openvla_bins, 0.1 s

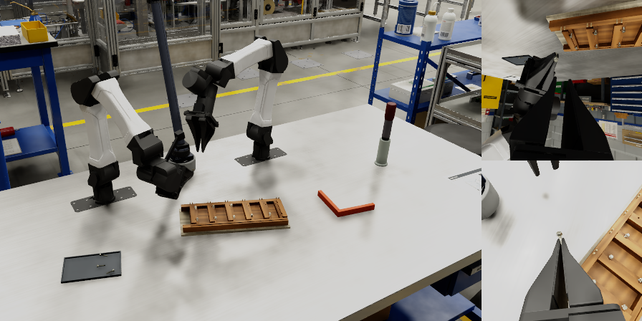R -153 38 1514, 51 28 81, 82 11 -56, 2. L -124 -37 1540, -18 94 -28, 95 10 -28, 14. Camera 873, 2 -88 -48

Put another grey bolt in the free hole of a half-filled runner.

128 126 131 130 127 125 0 125 129 130 127 128 129 48
